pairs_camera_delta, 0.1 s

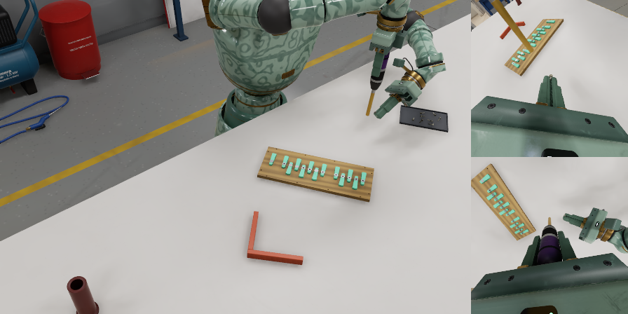R 380 -236 1246, -1 73 68, 53 -57 62, 33. L 431 -129 1406, -72 69 3, -15 -20 97, 2. Base. Camera 1704, 1 -73 -68

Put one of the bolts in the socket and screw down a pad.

R: position x=+0 y=+2 z=+2 rotation rx=+0.0 ry=+0.1 rz=-0.1 grip=-10 | L: position x=-18 y=+6 z=-14 rotation rx=+6.6 ry=-14.0 rz=+4.8 grip=-2 | base forward=+0 left=+0 turn_left=+0.0
